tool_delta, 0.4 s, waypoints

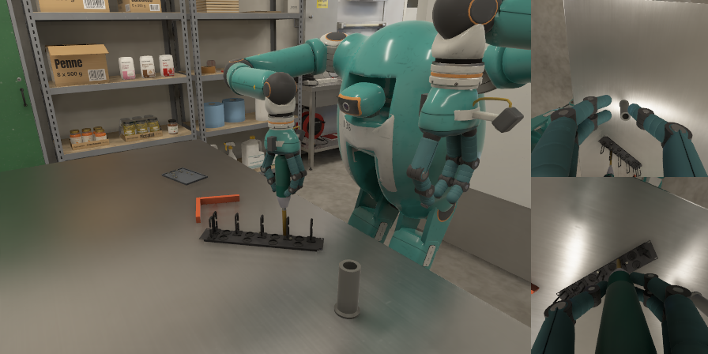R 35 359 858, 2 100 -5, 78 -5 -62, 26, tips 0 -22 145, 12 21 146, -12 21 146. L 236 219 494, 0 100 0, -85 0 -52, 22, tips 0 20 145, 12 -19 147, -12 -18 146. Base. Camera 1259, -1 36 93, 100 2 0

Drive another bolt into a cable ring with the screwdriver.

R500499503499501500485t500527488i500479492m500479492 L500500499501501500501t500499500i500500500m500500500 B500501500
